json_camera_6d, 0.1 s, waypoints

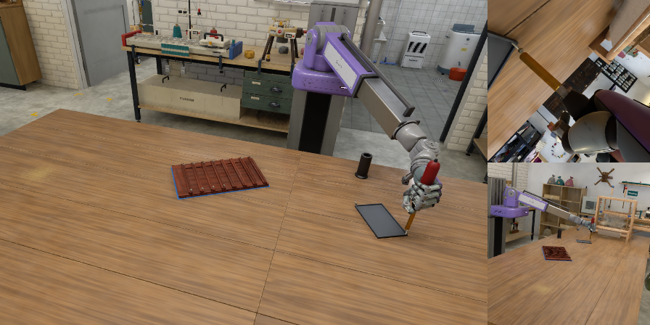R 428 109 876, -87 29 -39, 48 62 -62, 0, tips 36 64 102, 19 31 73, 5 29 74, -8 26 68, -20 28 66. Base. Camera 663, 5 -85 -52
{"arm": {"position": [0.428, 0.109, 0.876], "rotation": [-0.063, 0.727, 0.684, 0.481, 0.623, -0.617], "gripper": 0.000, "thumb": [0.036, 0.064, 0.102], "index": [0.019, 0.031, 0.073], "middle": [0.005, 0.029, 0.074], "ring": [-0.008, 0.026, 0.068], "little": [-0.020, 0.028, 0.066]}, "base": [0.000, 0.000, 0.000]}

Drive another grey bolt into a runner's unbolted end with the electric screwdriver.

{"arm": {"position": [0.430, 0.108, 0.878], "rotation": [-0.057, 0.725, 0.686, 0.476, 0.624, -0.620], "gripper": 0.000, "thumb": [0.034, 0.066, 0.101], "index": [0.020, 0.031, 0.070], "middle": [0.005, 0.029, 0.074], "ring": [-0.009, 0.025, 0.066], "little": [-0.019, 0.029, 0.052]}, "base": [0.000, 0.000, 0.000]}
